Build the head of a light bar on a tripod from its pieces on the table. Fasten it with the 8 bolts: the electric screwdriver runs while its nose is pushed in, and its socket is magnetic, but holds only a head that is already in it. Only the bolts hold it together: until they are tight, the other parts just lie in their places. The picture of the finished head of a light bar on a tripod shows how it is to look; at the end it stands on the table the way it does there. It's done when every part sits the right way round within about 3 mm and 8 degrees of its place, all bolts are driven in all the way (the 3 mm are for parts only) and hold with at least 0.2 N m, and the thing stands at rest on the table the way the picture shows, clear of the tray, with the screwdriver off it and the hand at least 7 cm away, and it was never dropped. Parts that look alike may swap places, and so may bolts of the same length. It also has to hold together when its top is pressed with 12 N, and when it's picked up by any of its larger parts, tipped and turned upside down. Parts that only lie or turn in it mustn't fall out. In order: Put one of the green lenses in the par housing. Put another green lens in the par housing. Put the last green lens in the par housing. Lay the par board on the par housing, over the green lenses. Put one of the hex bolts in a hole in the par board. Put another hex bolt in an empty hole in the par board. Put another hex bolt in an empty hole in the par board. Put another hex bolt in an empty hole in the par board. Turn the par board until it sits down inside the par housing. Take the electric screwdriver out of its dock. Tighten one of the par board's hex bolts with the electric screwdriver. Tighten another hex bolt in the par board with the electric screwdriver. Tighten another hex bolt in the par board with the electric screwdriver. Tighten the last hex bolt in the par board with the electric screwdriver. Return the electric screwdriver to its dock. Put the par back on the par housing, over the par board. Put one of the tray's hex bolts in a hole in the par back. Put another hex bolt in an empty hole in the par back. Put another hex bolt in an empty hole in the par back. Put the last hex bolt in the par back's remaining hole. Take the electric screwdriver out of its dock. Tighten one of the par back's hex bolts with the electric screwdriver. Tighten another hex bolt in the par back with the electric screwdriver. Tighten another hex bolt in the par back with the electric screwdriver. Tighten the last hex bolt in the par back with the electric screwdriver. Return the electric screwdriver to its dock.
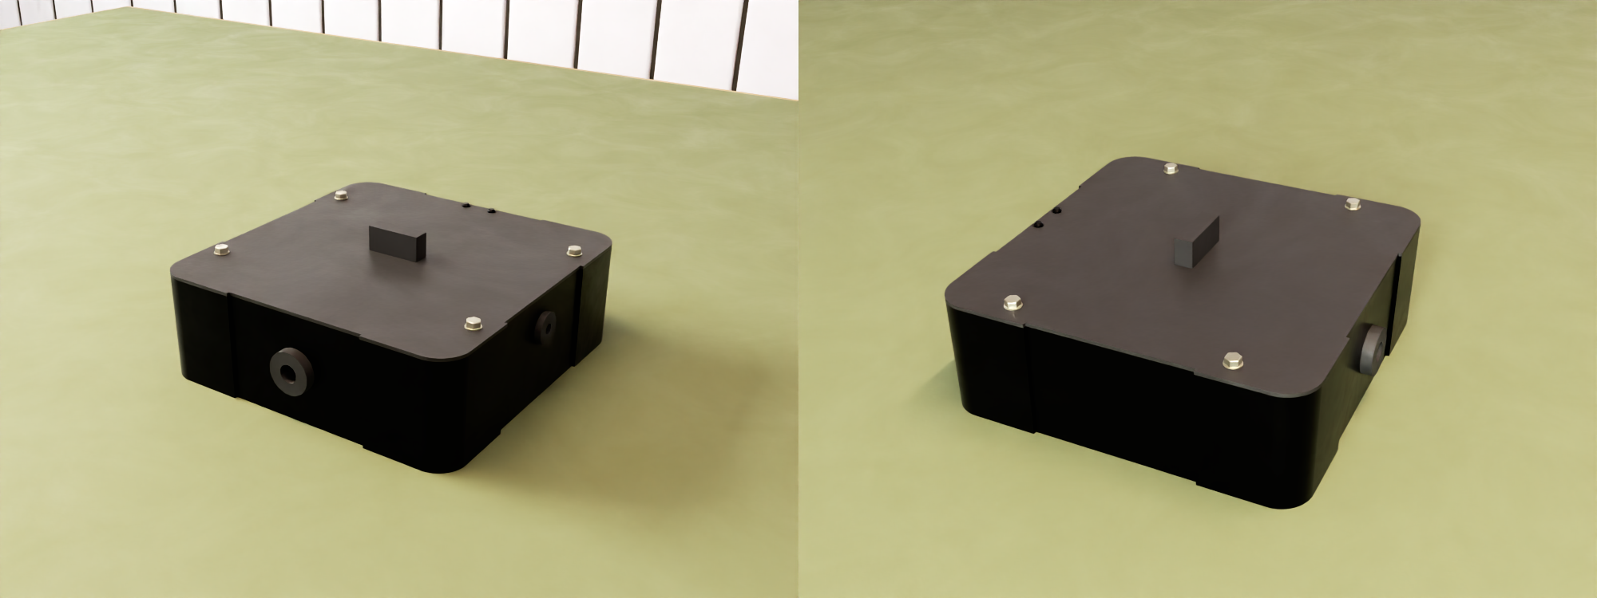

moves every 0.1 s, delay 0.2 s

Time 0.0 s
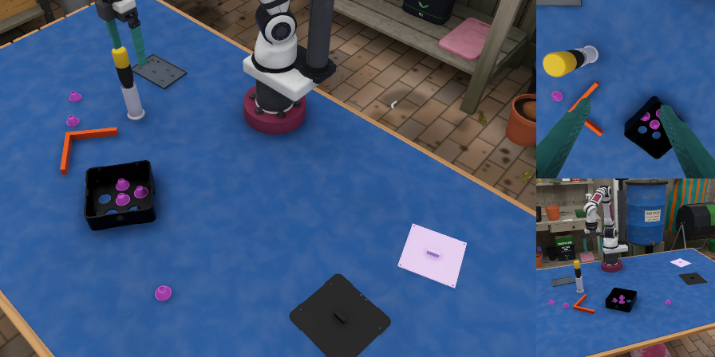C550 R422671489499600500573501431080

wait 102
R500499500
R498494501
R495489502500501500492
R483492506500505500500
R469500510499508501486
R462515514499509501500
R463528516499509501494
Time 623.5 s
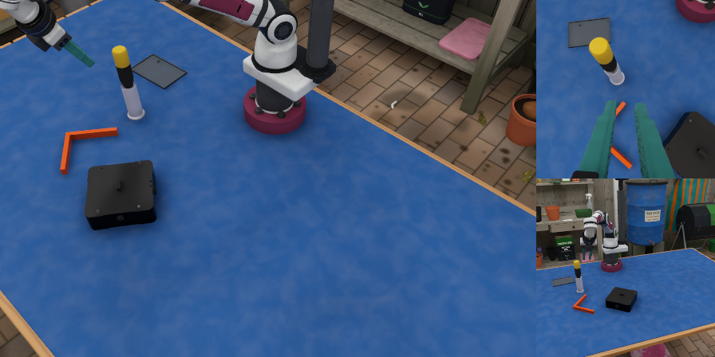C550 R399670486526589538562515423021

R496500538496534507500
R500499538497534507497
R505498537498535507500
R508499537499535507500
R509500537500535506500
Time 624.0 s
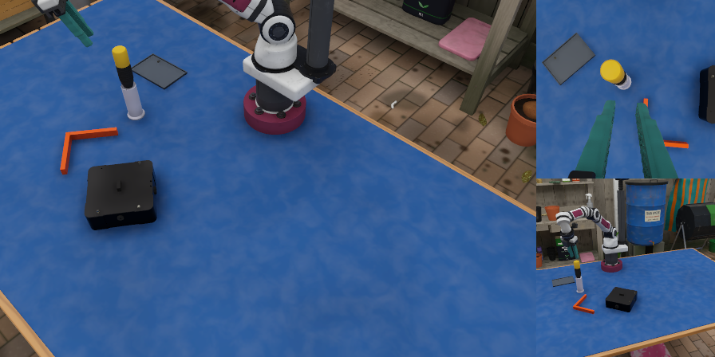C550 R397670505531594513505512401023

R509499537501535506500
R509499538501535506500
R509499539502535506500
R508499539503534505500
R508500539503534505500
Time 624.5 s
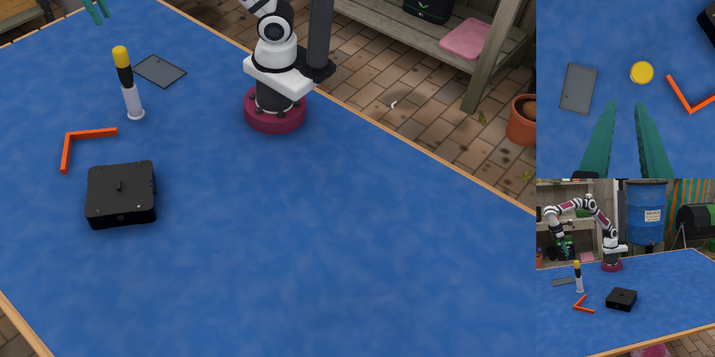C550 R402670524522597495445508417021

R509501539504534505504
R510503540505534504500
R509505540505534503500
R509511538505532503497
R510518535505529502500
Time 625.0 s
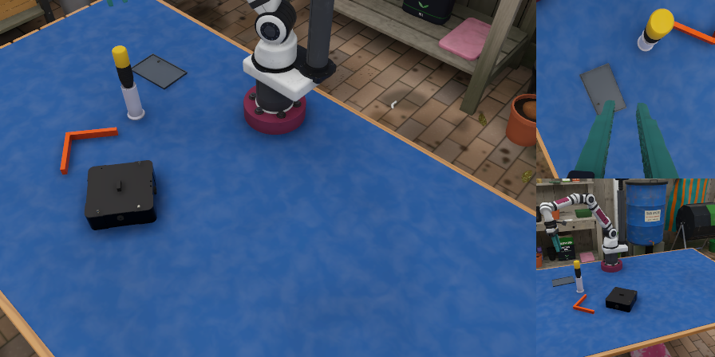C550 R407671544509599491407505464025

R510530531505526502500
R509541527505522501500
R507549520504517501500
R506553514503513500500
R505554510503510500500
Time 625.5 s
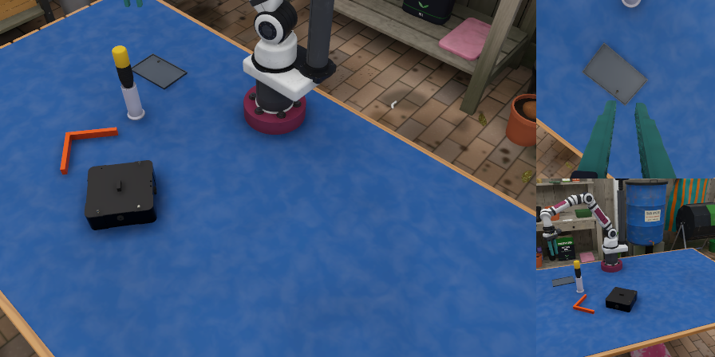C550 R411685559502600495401503511022

R505554509502509500500
R505554508502508501500
R505554508502508501500
R504552507502507500500
R504548507502507500500
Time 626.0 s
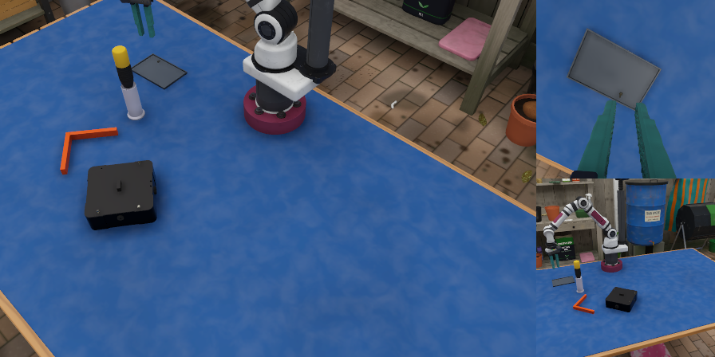C550 R413713565501600498404502529022

R503538505502505501500
R502528502501503501500
R501515500
R500506500
hold
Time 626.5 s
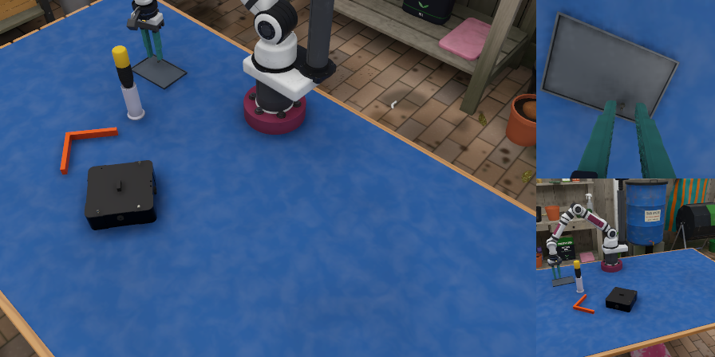C550 R415733567501600499408501539022

hold
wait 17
R500495500
R500490500
R500491500500505500500
R501498500500511500500
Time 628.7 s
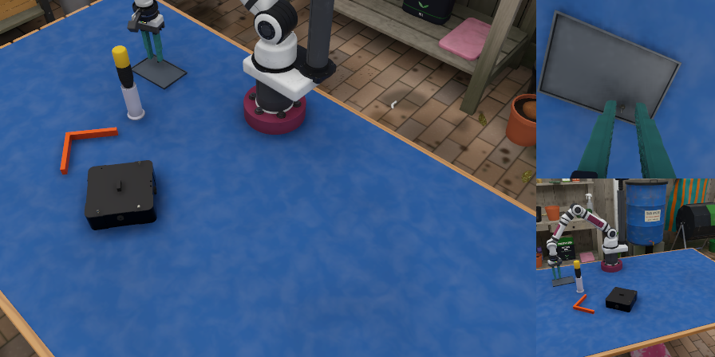C550 R415733567500600500408500538022

R501505500500512500500
R502510499500507499500
R501508499500503500500
hold
hold
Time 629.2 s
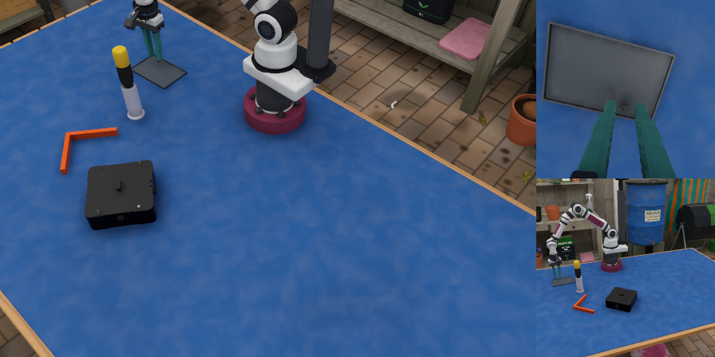C550 R415732567501600500413501550022

hold
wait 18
R500500500500500500490
R500502500500498499500
R500503500500495499500
R500504500
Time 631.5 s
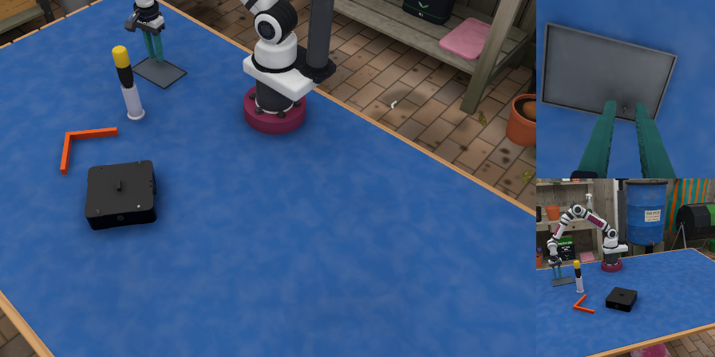C550 R415733567500600500414500551018

R500505500
R500506500
R500506500
R501506501
R501505501
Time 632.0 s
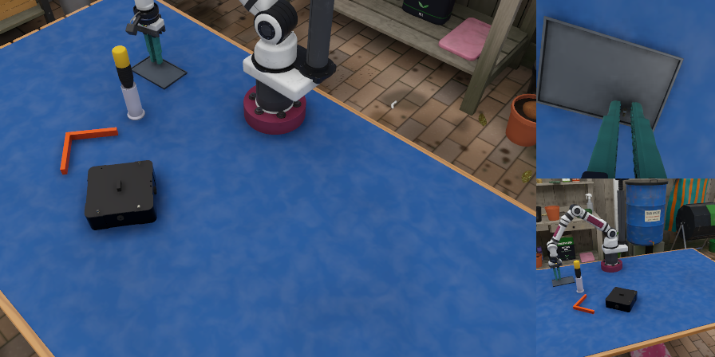C550 R415735567501600500412501547012

R500504500
R500500500
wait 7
R500500500500500500488
hold
hold
hold
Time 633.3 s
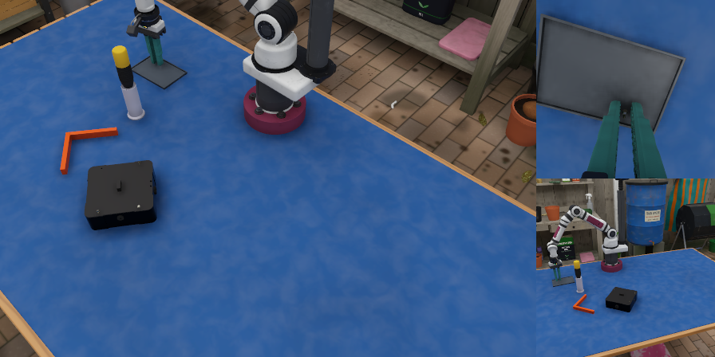C550 R415737567501600500412501547007

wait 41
R500494499
R500485499
R499473497499500501500
R497462495498500501500
R496454492497500501500
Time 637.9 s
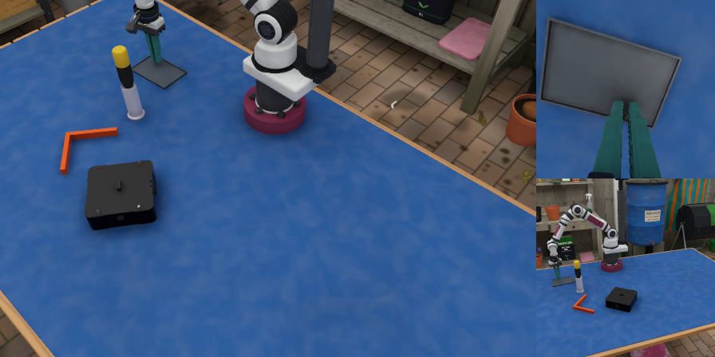C550 R415733567501600500412501547006

R496449491497500501500
R496447491497500501500
R496445491496501501500
R496445490496501501500
R495446490496501501500
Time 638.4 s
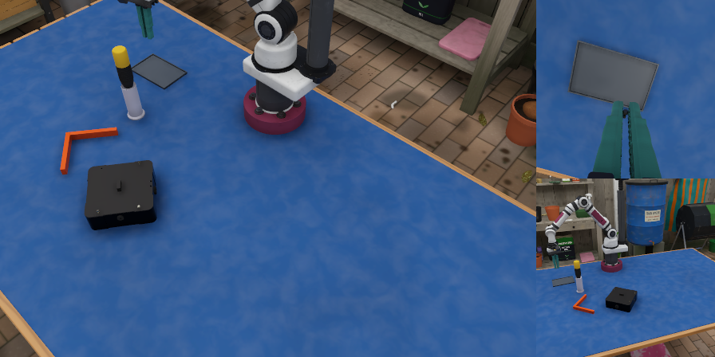C550 R414708563498600496412500547006

R493448487495500501500
R492450483494501502500
R490454473491501504500
R487460464488502506500
R485470455485502508500
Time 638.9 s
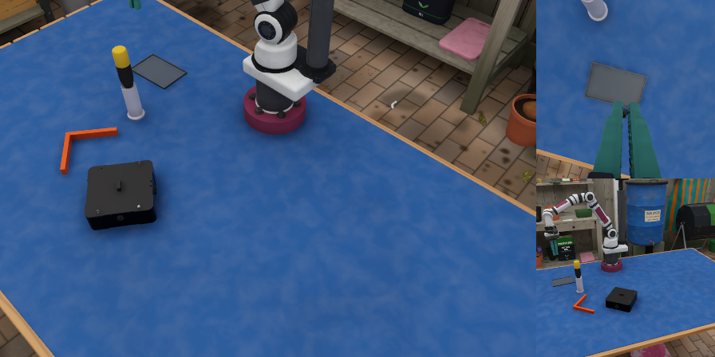C550 R411681556494599489413500549006

R484481448483503509500
R486491445482503510500
R487497445482503511500
R489499445482503511500
R492499444483503511500
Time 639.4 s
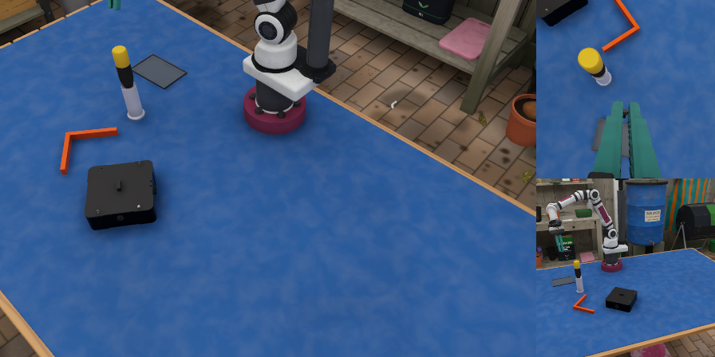C550 R404670532479591464415501552006

R496499443483503511500
R500499441483503511500
R503500442482503511500
R506501443483502511500
R508505445484502511500
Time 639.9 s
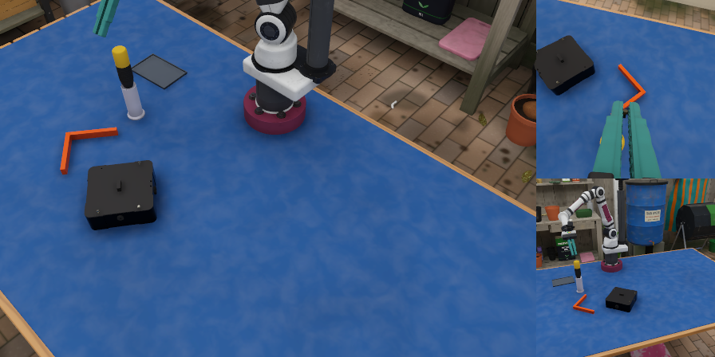C550 R401670503461572443418500557006

R509511447485502511500
R509520453486502510500
R509530459488502508500
R508540468490502507500
R507546476493502505500
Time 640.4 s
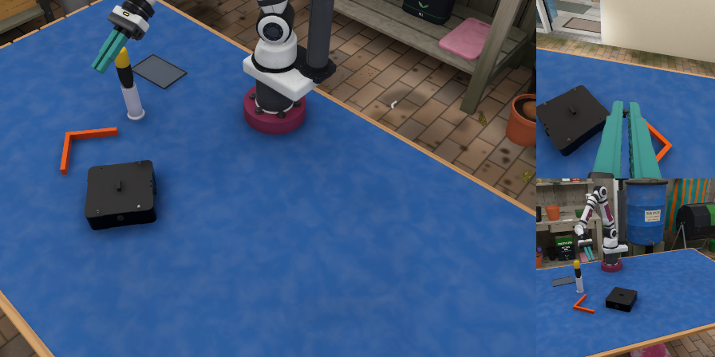C550 R405675477447547429420501560006

R507551483495502504500
R508553486496501503500
R508551488496501503500
R506546489497501502500
R504537492
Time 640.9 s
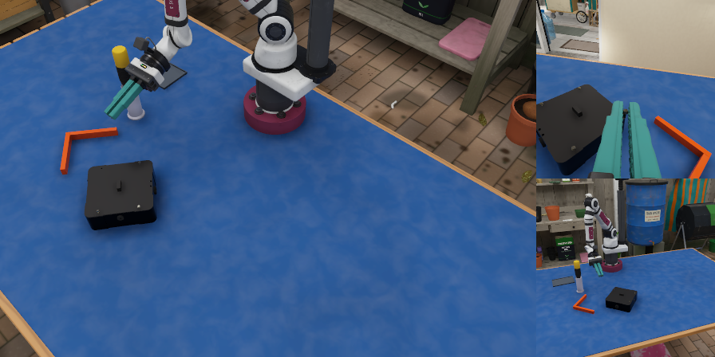C550 R409699466442534426421501562006

R503527496500500501500
R502515499
R501506500500500500500
hold
hold
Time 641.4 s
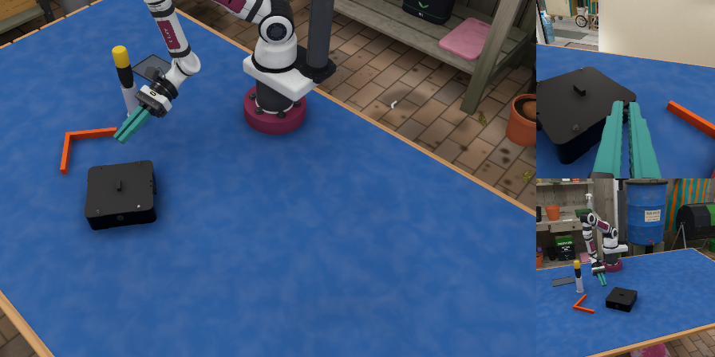C550 R411714463441530425422500562006

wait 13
R498501498
R495503494
R491505489
R488506484
R486506481
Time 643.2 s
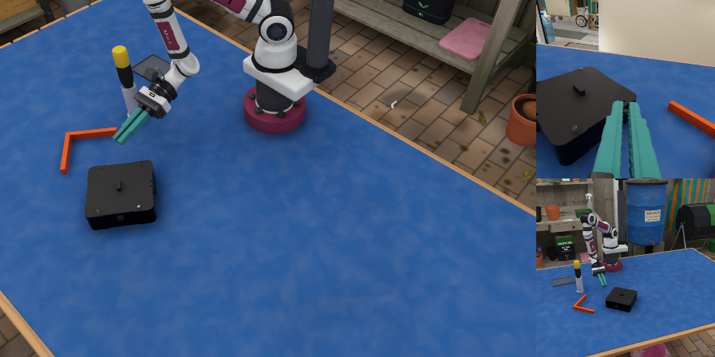C550 R410714462441530425421501562006

R485507480
R485507481
R488507484
R491505489
hold
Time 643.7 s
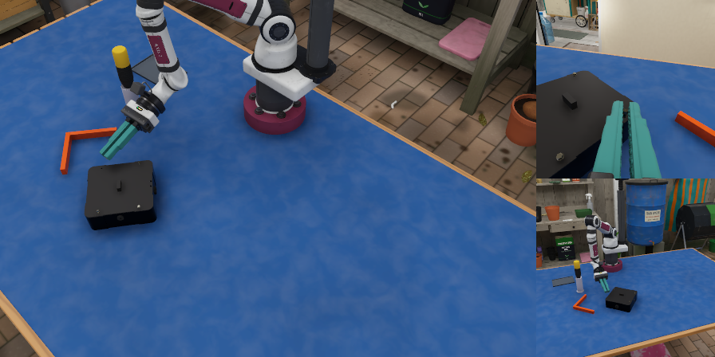C550 R403718453441530425421501562006

hold
hold
R500501500
hold
R500500500
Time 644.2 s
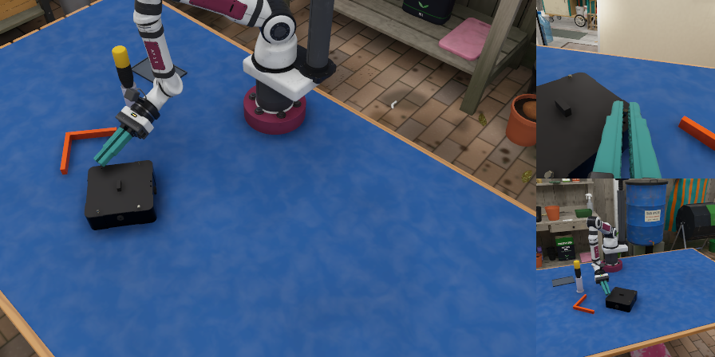C550 R400719450441530425422501562006

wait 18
R500503500498500500500
R499507500497500500500
R499507500497500500500
hold
hold
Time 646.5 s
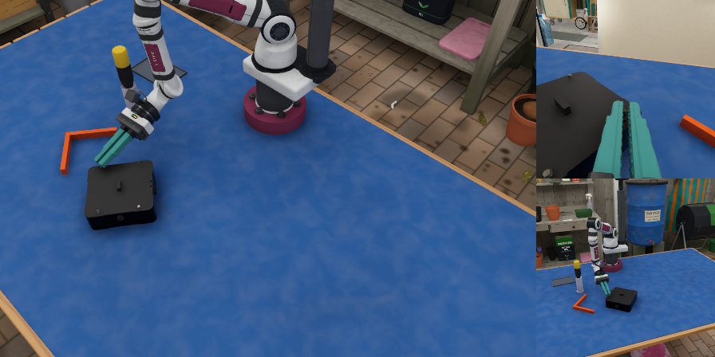C550 R400720450441529424422502562006

hold
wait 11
R500501500
R500502500
hold
R500501500
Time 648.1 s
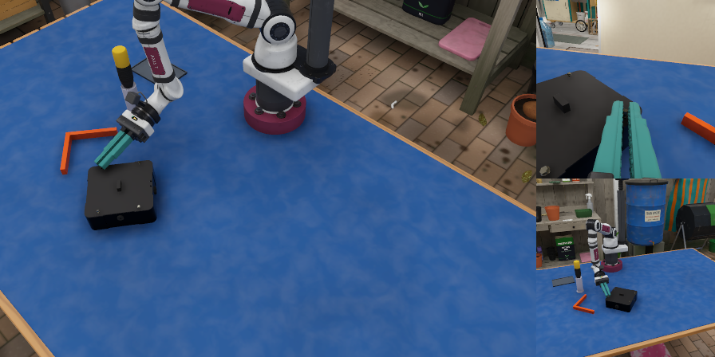C550 R400721450441528424422503562006

R500501500
hold
R500501500
hold
hold
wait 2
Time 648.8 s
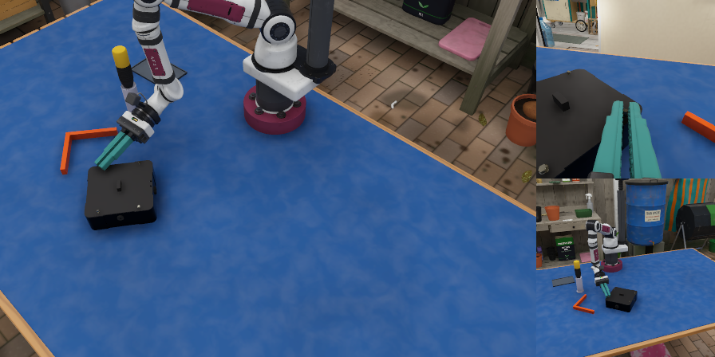C550 R400722450441528424422503562006

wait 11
R500500500500500500514
R500500500500500500506
hold
hold
hold
hold
hold
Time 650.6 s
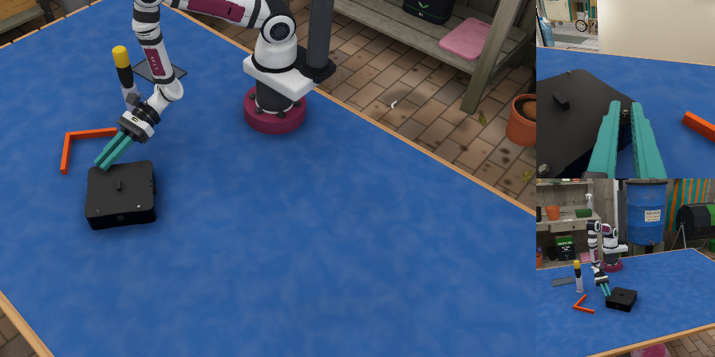C550 R400722450441528424422503562012

hold
hold
hold
hold
hold
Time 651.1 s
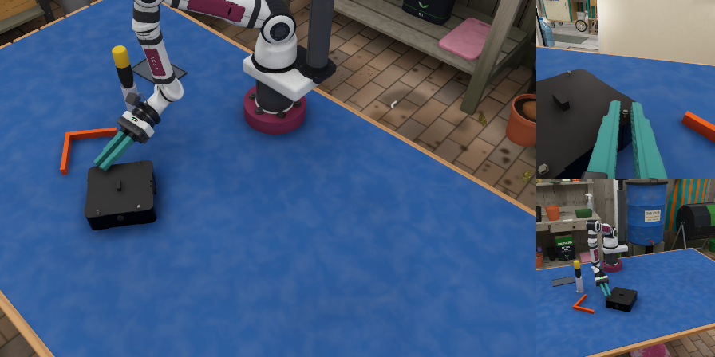C550 R400722450441528424422503562012

hold
hold
hold
hold
hold
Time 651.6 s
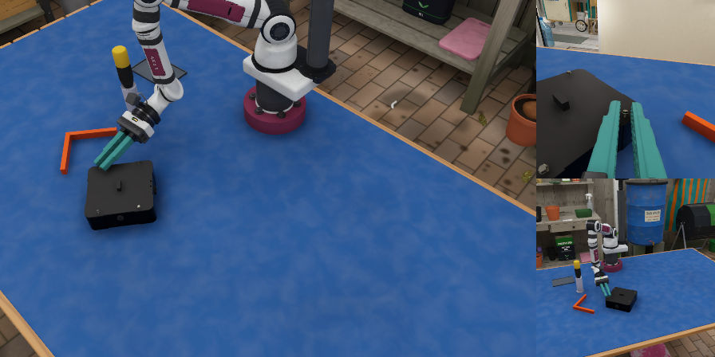C550 R400722450441528424422503562012

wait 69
R500499500
R500492500
R501482502500499500505
R503470506502497498500
R504460510503495497500
R506453513505493496500
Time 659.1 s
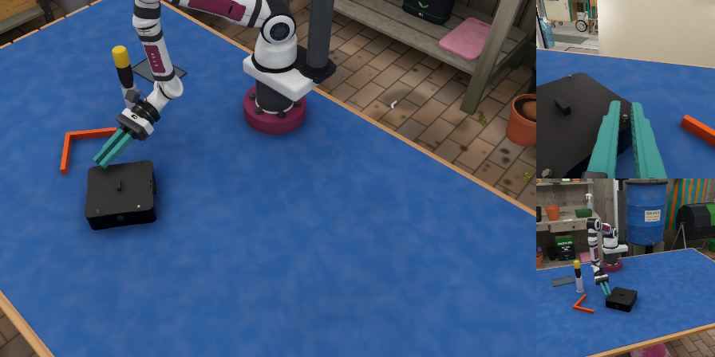C550 R400719450441528424421503562012

R507450515505492496503
R507449516506491496500
R507450516506491496504
R507451518507490495500
R508455519509488495504
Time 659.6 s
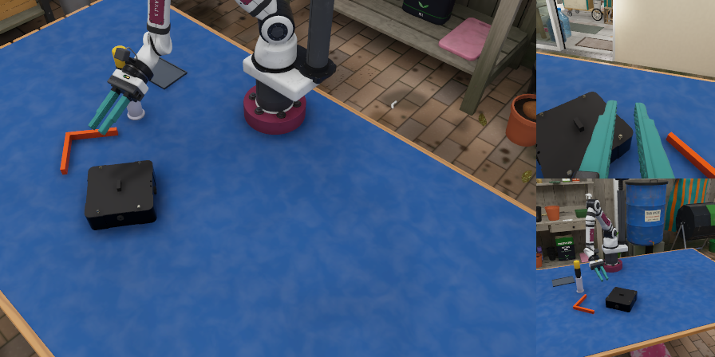C550 R403696457452538421415504553020

R508462520511487495500
R508471521512486495505
R508478523513484495500
R508484525515482495505
R507490527518480495500
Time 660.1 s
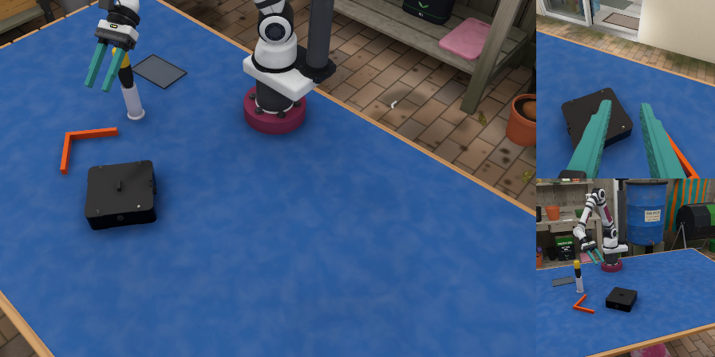C550 R407675467472554421407504535033

R507494530520479496506
R507498532522477498500
R508500534523475500506
R507500535524474502500
R506500535524473504506
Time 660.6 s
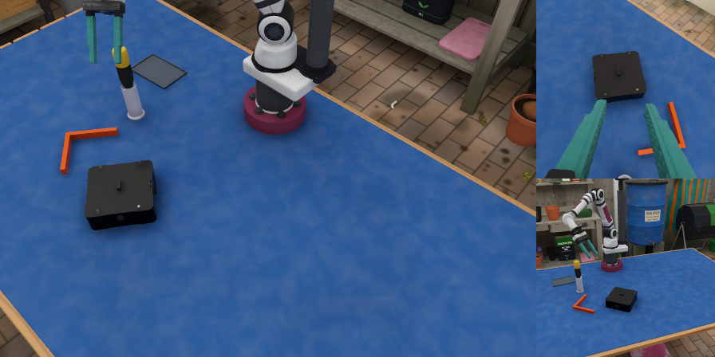C550 R411669481501578437400504503044

R504501535523473507500
R502503534522474509500
R498509532521475510500
R494515530520475511500
R491519526517477512500
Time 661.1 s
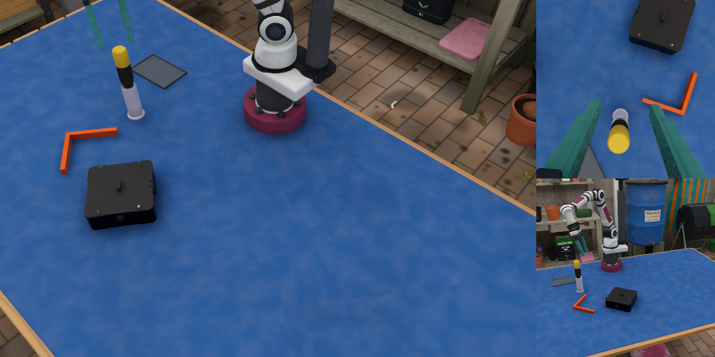C550 R414670498512596476408501460056

R491520521514480511505
R493519513509487508500
R496516507505493505500
R499509503502497502497
R500503501
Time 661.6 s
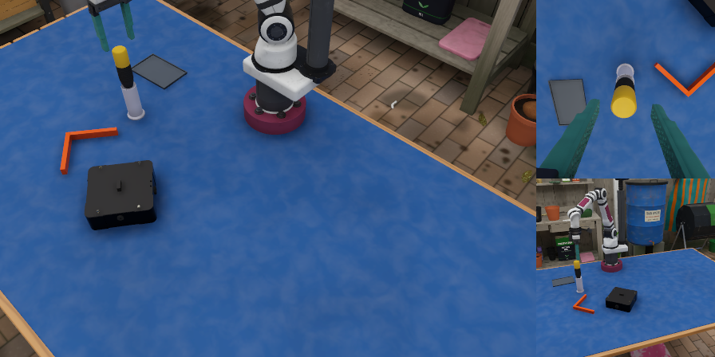C550 R411679510497600504428501431061

hold
hold
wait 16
R500503500500500500503
R499510502
R499517503500500500496
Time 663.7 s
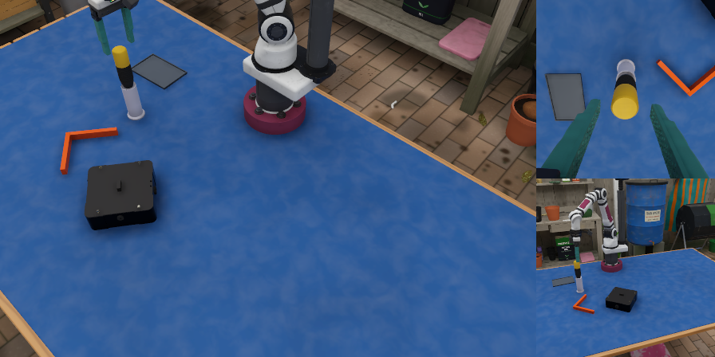C550 R410682511495600506430501429058

R498523503
R498527502500500500492
R499527501
R500527501
R499527500
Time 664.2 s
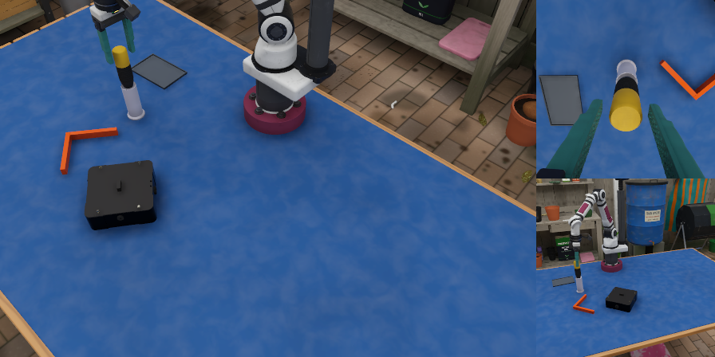C550 R410689512495600506430501429053

R499525500500500501497
R499521501500500500507
R499514501
R499507501
R500502500500500501500
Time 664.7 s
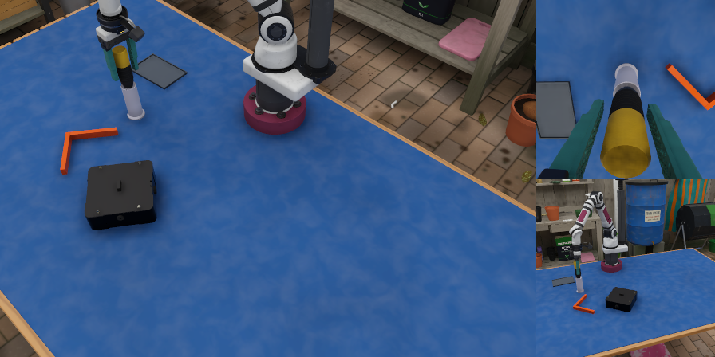C550 R409704512496600506430501429050

R500500500
hold
hold
hold
hold
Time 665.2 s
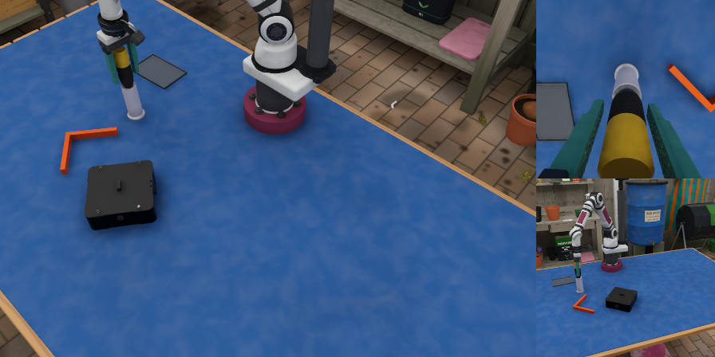C550 R409706513495600505430500429050

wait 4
R500500500500500500460
R500500500500500500460
R500500500500500500460
R501500500500500500463
R501500501
hold
hold
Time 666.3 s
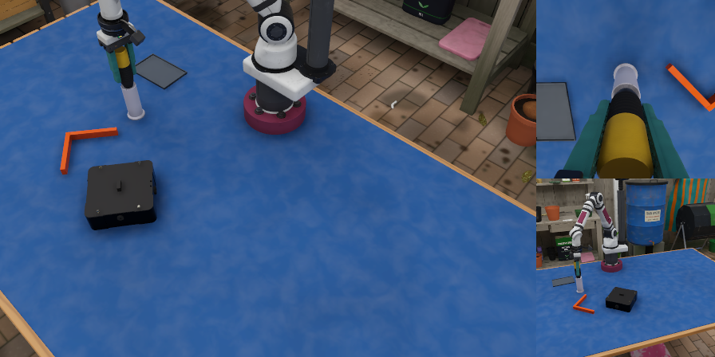C550 R409706512495600505430500429036

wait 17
R501496501
R501491501
R500482501
R499473501
R498468500
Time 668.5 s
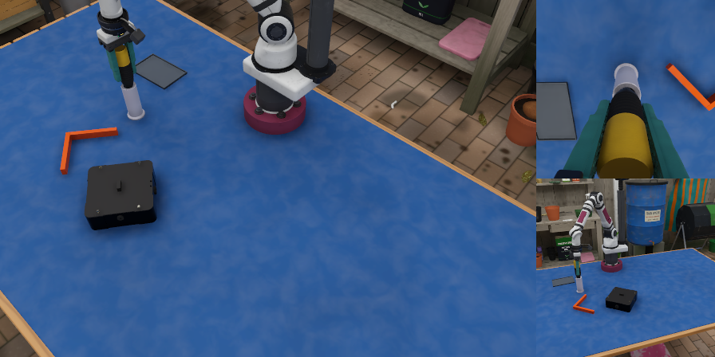C550 R409704513495600505430500429036

R499467499
R500466499
R500467500
R500472500
R500478499
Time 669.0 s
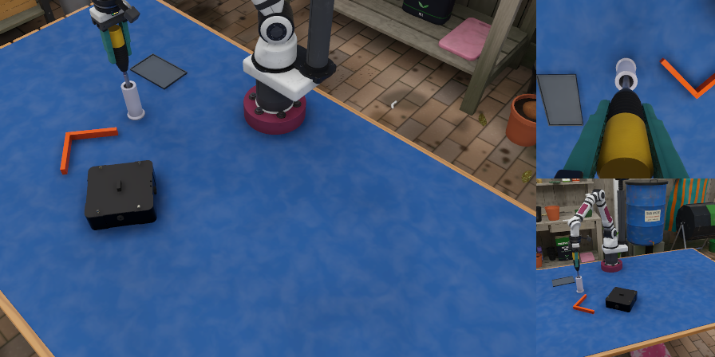C550 R409689513495600505430500429036

R500487499
R500494500
R500498500
hold
hold
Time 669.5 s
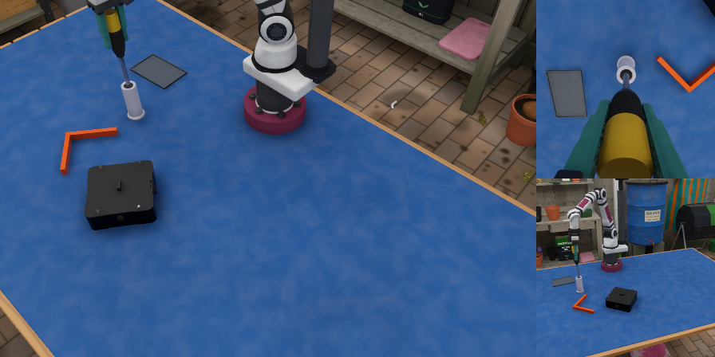C550 R409680512495600505430500429036

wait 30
R500498499
R498494496500498500500
R496491491500495500500
R492494480500489500500
R489498470500485500500
R489502462500482500500
